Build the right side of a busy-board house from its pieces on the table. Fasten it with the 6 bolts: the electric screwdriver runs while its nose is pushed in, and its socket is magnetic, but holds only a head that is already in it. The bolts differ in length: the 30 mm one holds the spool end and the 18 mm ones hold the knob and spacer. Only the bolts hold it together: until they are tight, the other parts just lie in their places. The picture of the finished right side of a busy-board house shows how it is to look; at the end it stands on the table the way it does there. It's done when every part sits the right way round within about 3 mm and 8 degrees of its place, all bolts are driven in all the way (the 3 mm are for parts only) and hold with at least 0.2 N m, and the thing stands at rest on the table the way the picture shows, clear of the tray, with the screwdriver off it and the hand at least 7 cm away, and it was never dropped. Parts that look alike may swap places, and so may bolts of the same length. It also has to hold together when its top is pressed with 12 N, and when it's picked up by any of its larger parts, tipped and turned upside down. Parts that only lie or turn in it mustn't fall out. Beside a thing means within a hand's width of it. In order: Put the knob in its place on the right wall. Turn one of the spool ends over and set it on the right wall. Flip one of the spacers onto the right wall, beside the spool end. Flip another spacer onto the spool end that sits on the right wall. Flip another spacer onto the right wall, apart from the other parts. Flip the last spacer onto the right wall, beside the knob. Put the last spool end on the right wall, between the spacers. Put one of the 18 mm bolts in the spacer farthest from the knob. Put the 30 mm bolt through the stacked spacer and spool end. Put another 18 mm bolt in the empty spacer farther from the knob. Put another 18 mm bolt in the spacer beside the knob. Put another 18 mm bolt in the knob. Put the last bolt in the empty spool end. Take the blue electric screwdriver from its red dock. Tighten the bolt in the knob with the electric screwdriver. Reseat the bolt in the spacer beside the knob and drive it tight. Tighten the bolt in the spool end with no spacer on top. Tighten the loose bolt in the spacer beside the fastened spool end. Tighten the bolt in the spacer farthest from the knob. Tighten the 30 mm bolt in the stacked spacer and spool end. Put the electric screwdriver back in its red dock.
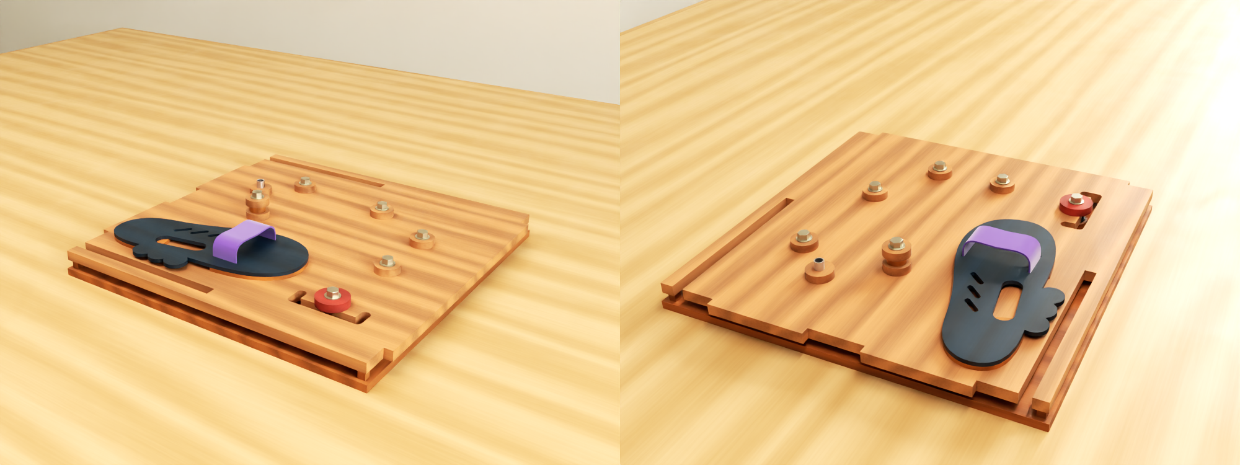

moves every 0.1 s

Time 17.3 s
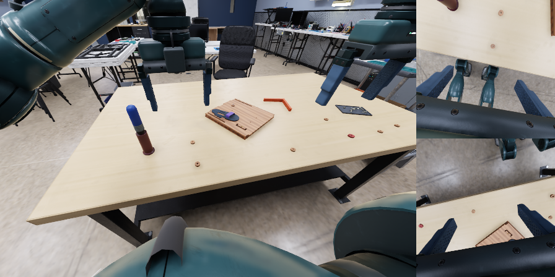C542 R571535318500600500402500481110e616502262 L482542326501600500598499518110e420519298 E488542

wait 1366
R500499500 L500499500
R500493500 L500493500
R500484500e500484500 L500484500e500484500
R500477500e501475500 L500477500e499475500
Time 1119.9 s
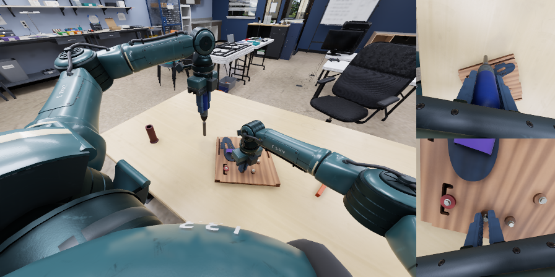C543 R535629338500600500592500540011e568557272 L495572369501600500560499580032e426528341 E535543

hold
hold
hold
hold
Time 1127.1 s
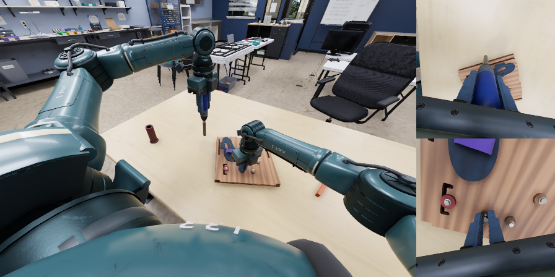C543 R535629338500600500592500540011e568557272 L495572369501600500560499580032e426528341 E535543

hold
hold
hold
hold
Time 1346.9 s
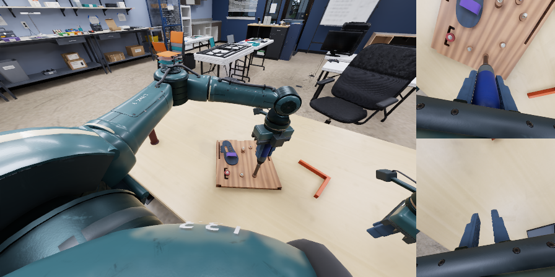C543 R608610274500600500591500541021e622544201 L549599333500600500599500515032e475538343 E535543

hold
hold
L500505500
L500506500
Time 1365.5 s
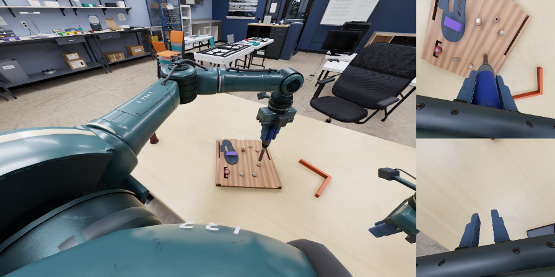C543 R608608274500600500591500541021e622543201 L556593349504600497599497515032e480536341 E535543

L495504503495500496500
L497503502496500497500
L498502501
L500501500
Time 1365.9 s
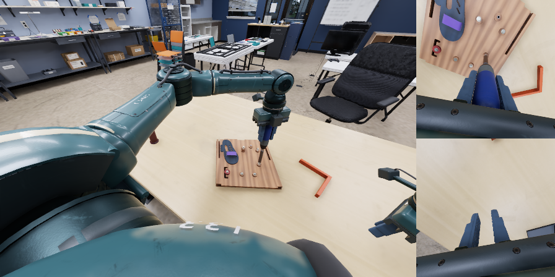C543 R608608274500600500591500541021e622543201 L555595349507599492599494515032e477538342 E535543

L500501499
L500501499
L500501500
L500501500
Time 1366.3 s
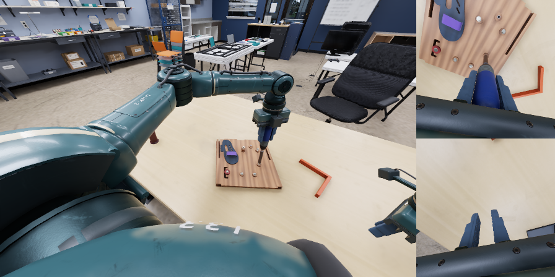C543 R608608274500600500591500541021e622543201 L555596349507599492599494515032e477538342 E535543

L500502499
L500503499
L500504500
L501505500
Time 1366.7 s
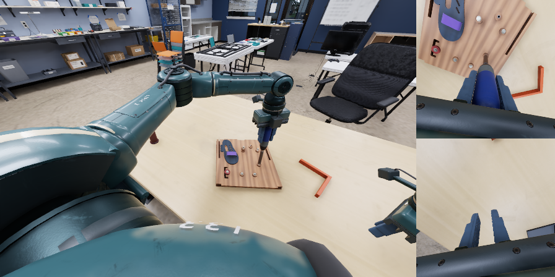C543 R608608274500600500591500541021e622543201 L555596349507599492599494515032e477539343 E535543

L501505500
hold
L500504499
hold
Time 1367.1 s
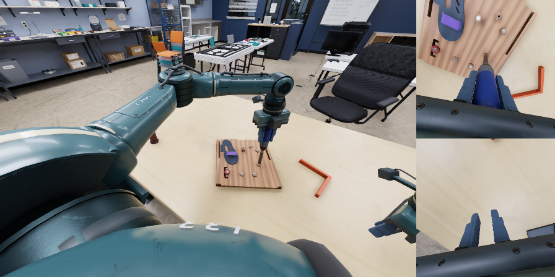C543 R608608274500600500591500541021e622543201 L555597349507599492599494515032e477539342 E535543

hold
hold
hold
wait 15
L501502499501500501500
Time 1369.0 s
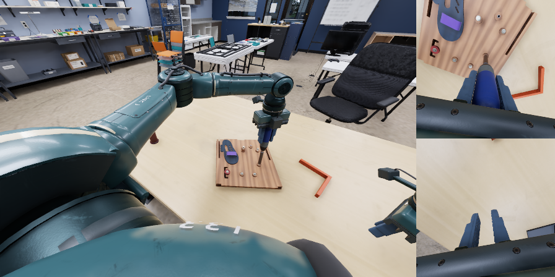C543 R608608274500600500591500541021e622543201 L555597349507599492599494515032e477539342 E535543

L502502497502500502500
L502501496503501502500
L502501496503501502500
L503502496502500503500
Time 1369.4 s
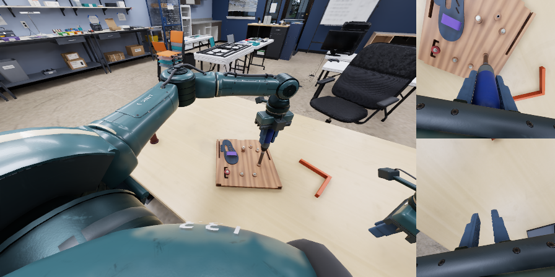C543 R608608274500600500591500541021e622543201 L556596348504600496599496514032e479538342 E535543

L503502496502500503500
L503502496503500503500
L502502497
L501503498
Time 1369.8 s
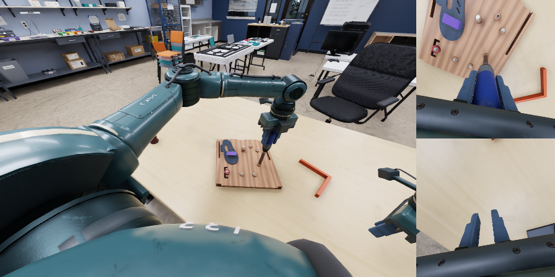C543 R608608274500600500591500541021e622543201 L557597346501600500599499515032e482537341 E535543

L500504499
L500505499
L500505499
L500505499
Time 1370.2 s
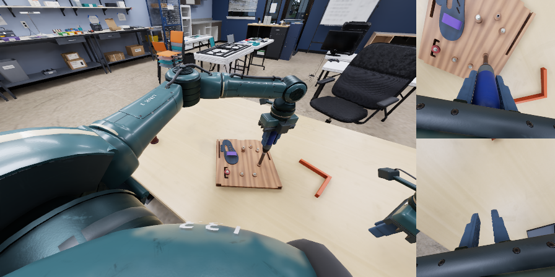C543 R608608274500600500591500541021e622543201 L557597346501600500599499515032e482538340 E535543

L500505500
L500506500
hold
hold
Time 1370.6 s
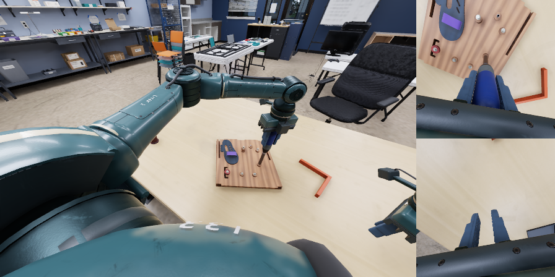C543 R608608274500600500591500541021e622543201 L557597346501600500599499515032e483538340 E535543

L500506500
hold
L500506500
L500506500500500500500
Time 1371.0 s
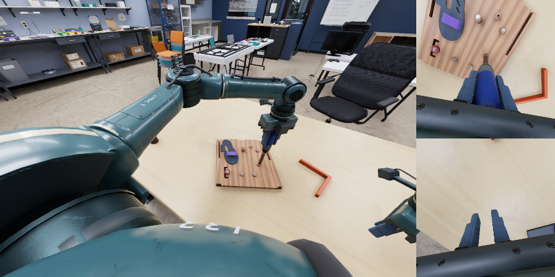C543 R608608274500600500591500541021e622543201 L557598346501600500599499515032e483538340 E535543

hold
L500505500
hold
hold
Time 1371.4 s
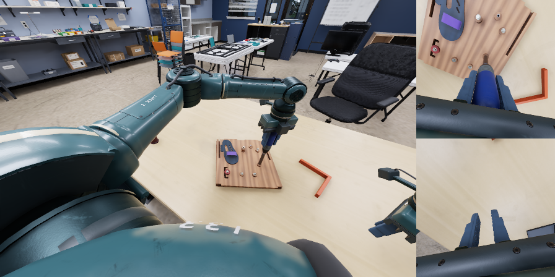C543 R608608274500600500591500541021e622543201 L558598346500600500599500515032e483538340 E535543

L500506500
hold
hold
L500506500
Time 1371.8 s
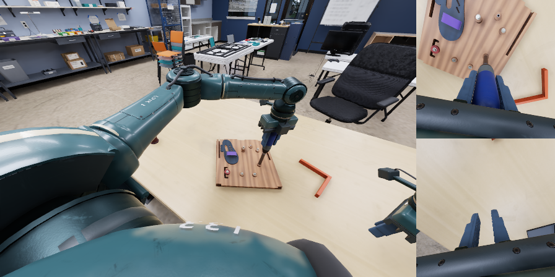C543 R608608274500600500591500541021e622543201 L558598346500600500599500515032e483538340 E535543

hold
L499506500
hold
L500506501
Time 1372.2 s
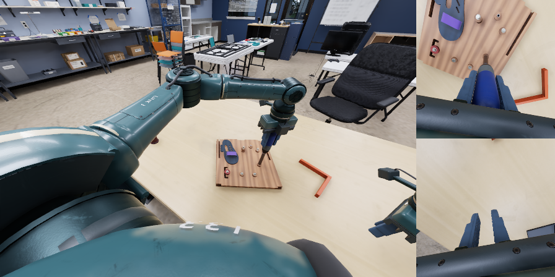C543 R608608274500600500591500541021e622543201 L557598346501600500599499515032e483538340 E535543

hold
L500506500
L500507500
hold
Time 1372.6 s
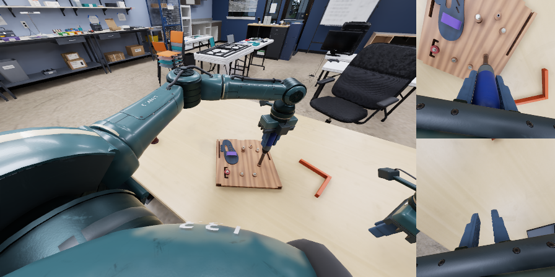C543 R608608274500600500591500541021e622543201 L558599346500600500599500515032e483538340 E535543

hold
L500507501
hold
hold
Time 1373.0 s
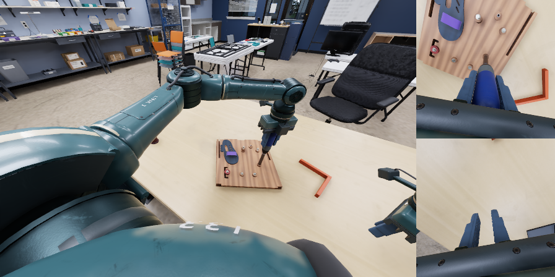C543 R608608274500600500591500541021e622543201 L558599346500600500599500515032e483539340 E535543

L500507501
hold
hold
hold
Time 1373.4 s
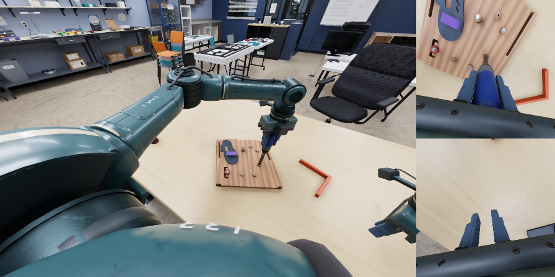C543 R608608274500600500591500541021e622543201 L558599346500600500599500515032e483539340 E535543

L499507500
hold
hold
hold
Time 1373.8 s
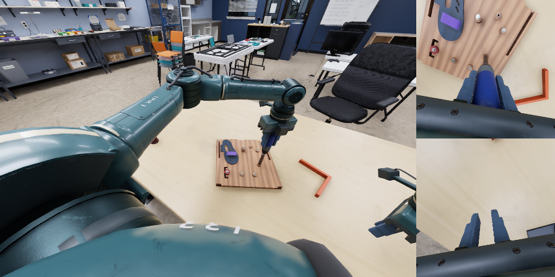C543 R608608274500600500591500541021e622543201 L557599346501600500599499515031e483539340 E535543

hold
hold
hold
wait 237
L500503501
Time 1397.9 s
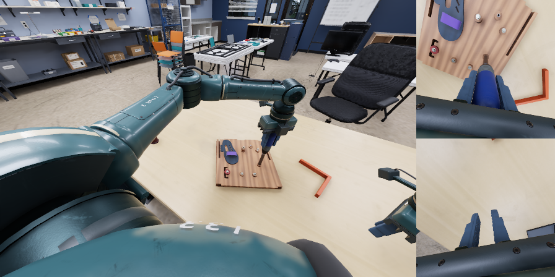C543 R608608274500600500591500541021e622543201 L557599346501600500599499515032e483539340 E535543

L500496501
L501487505
L502478515
L504471528502500499500e507484496
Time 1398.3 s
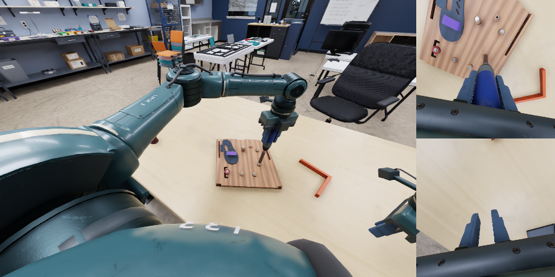C543 R608608274500600500591500541021e622543201 L558594349500600500599500515032e483537340 E535543

L505482537503500499500
L506494542
L505499540502500500500
L505502530
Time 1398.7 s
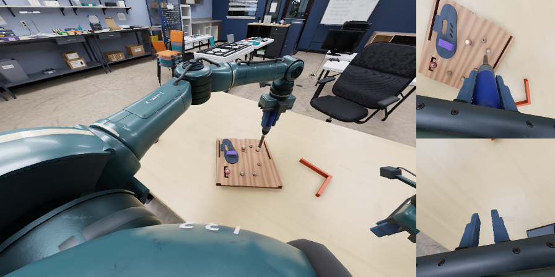C543 R608607274500600500591500541021e622543201 L560588365501600502599499515032e490534336 E535543

L504505519
L502507510
L500505504
L500502500
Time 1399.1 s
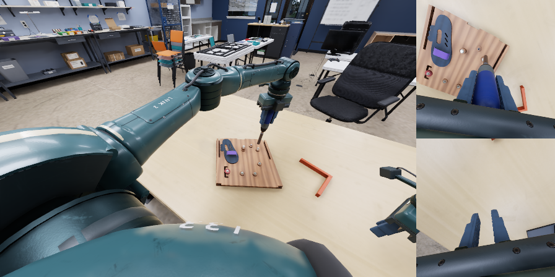C543 R608607274500600500591500541021e622543201 L562591371501600503599498514032e495536333 E535543

hold
L500500500
hold
hold
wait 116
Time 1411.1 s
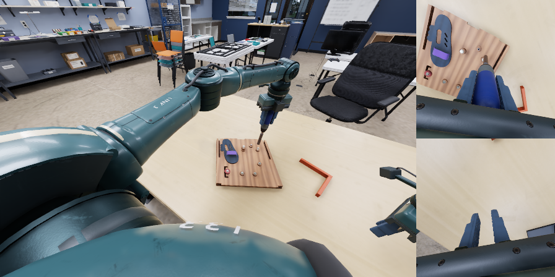C543 R608607274500600500591500541021e622543201 L562591371501600503599498514032e495536333 E535543

L500502500
L500504499
L500506499
L500505500
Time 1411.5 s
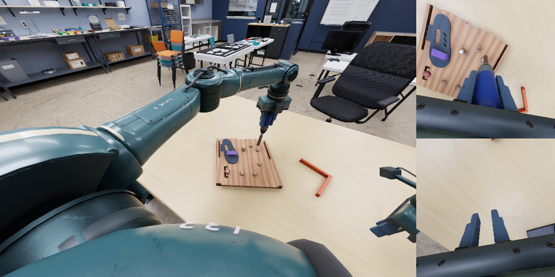C543 R608607274500600500591500541021e622543201 L562594371501600503599498515032e495537334 E535543

L500504499
L500503498
hold
L500500498
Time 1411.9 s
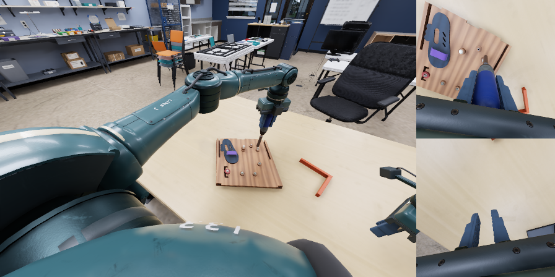C543 R608607274500600500591500541021e622543201 L562595370501600503599498514032e495538334 E535543

L500499497
L500499497
hold
L500499499
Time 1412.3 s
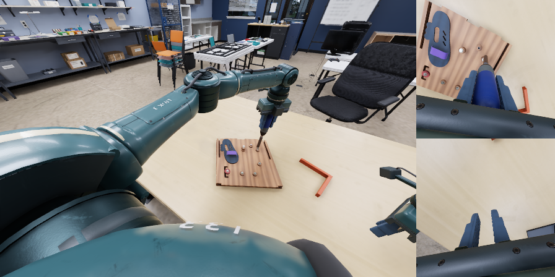C543 R608607274500600500591500541021e622543201 L562595370501600503599498514032e494538334 E535543

L499499499
L499499499
hold
L500498500
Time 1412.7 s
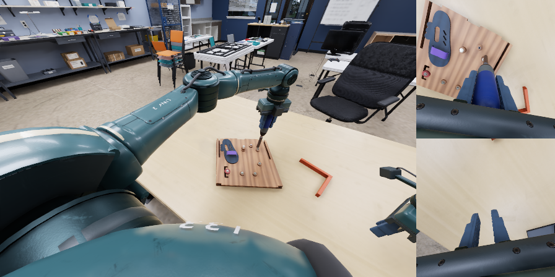C543 R608607274500600500591500541021e622543201 L561595369501600503599498514032e493538335 E535543

L500496500
L500495500
L500494499
L500494499
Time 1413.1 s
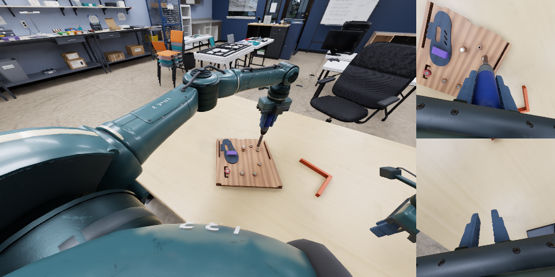C543 R608607274500600500591500541021e622543201 L562594369501600503599498514032e493537335 E535543

L500494498
L500495497
L500496497
hold
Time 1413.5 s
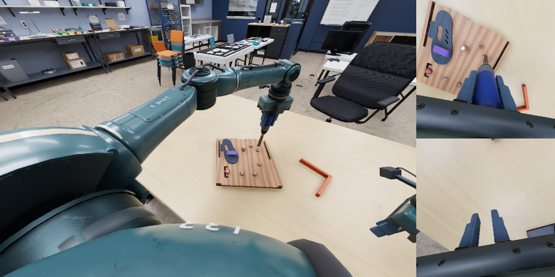C543 R608607274500600500591500541021e622543201 L561592368501600503599498515032e493537335 E535543

hold
hold
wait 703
L498500500498500498500
L495502500497500496500
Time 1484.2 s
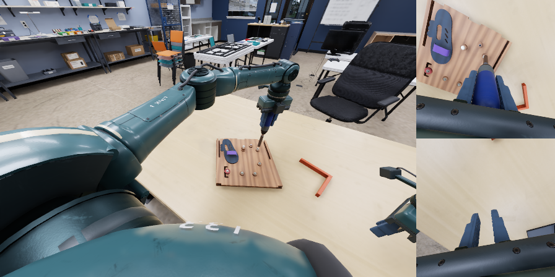C543 R608607274500600500591500541021e622543201 L561592368503600501599497514032e492537335 E535543

L494503501497500496500
L494503500497500497500
L497502500
L499501500
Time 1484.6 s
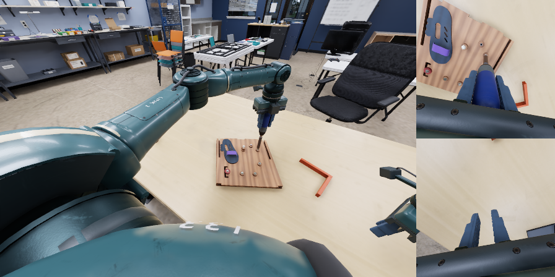C543 R608607274500600500591500541021e622543201 L559594368507600498599494515032e487538338 E535543

L500501500
L500501500
L500501501
L500502501
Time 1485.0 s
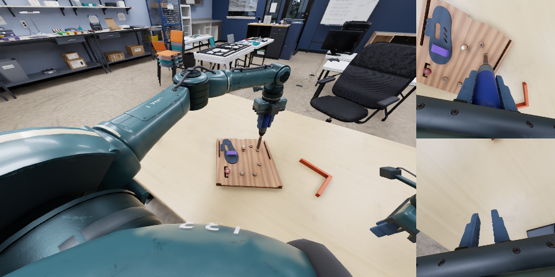C543 R608607274500600500591500541021e622543201 L559594369507600498599494515032e487539338 E535543

L500502500
L500503499
L500505500
L500505500
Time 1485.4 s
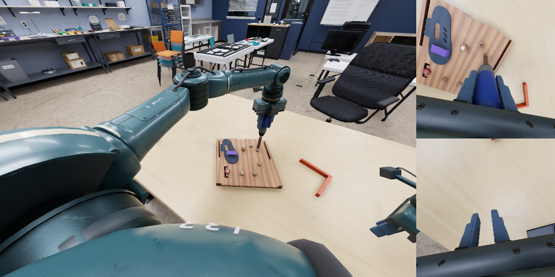C543 R608607274500600500591500541021e622543201 L559595369507600498599493515032e488539338 E535543

L500505500
L500505499
hold
L499505499
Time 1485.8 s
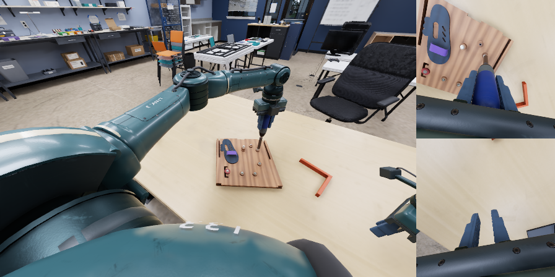C543 R608607274500600500591500541021e622543201 L560595368508600498599493515032e487539338 E535543

hold
hold
L500505502
hold
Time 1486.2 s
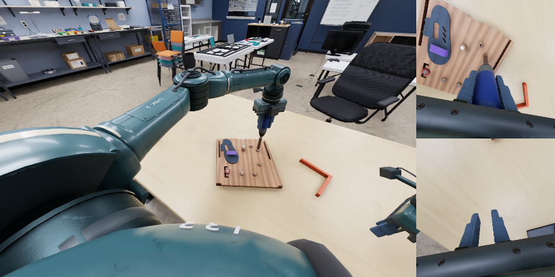C543 R608607274500600500591500541021e622543201 L559595368507600498599493515032e488539338 E535543

hold
hold
L499503500500500500500
hold
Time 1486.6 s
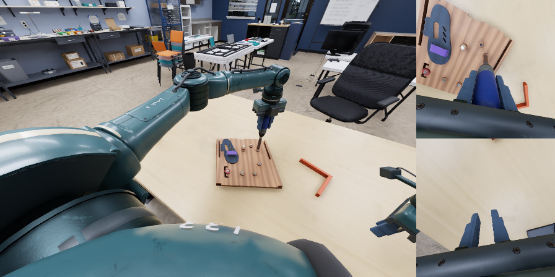C543 R608607274500600500591500541021e622543201 L559596368507600498599493515032e487539338 E535543

hold
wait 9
L500503500
L501502500500500502500
L503501499501500503500
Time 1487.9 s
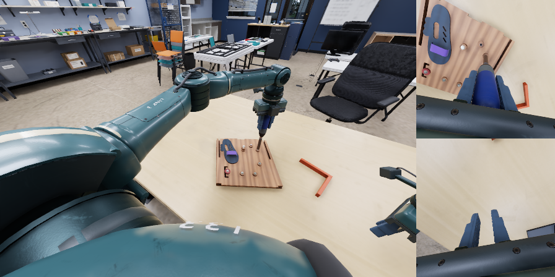C543 R608607274500600500591500541021e622543201 L560595368506600498599494515032e488539338 E535543

L504501499501500504500
L504502499501500504500
L504502499501500504500
L502503499
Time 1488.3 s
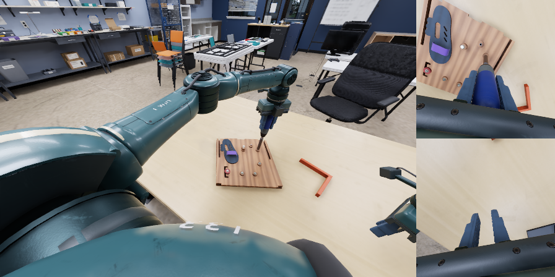C543 R608607274500600500591500541021e622543201 L561595368501600500599499514032e494539334 E535543

L500504499
L500505500
L500505500
L500506500
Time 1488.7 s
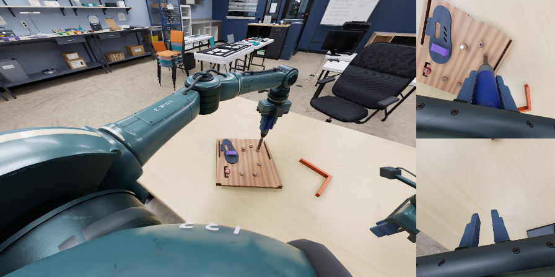C543 R608607274500600500591500541021e622543201 L562596368501600500599499515032e495539334 E535543

hold
hold
L499505500
L500506500
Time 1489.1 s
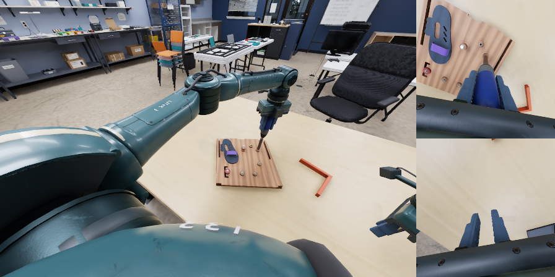C543 R608607274500600500591500541021e622543201 L562596368501600500599499515032e494539334 E535543

hold
hold
L500506500
hold
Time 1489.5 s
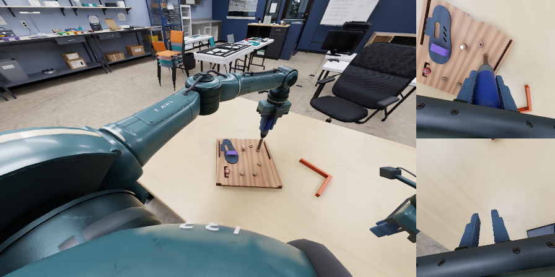C543 R608607274500600500591500541021e622543201 L562596368500600500599500515032e495540334 E535543

L500506500
hold
L499507500
hold
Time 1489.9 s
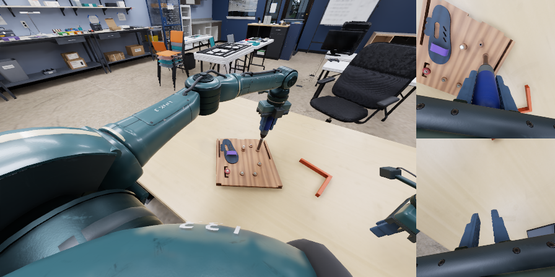C543 R608607274500600500591500541021e622543201 L562597368501600500599499515032e495540334 E535543

hold
hold
hold
hold
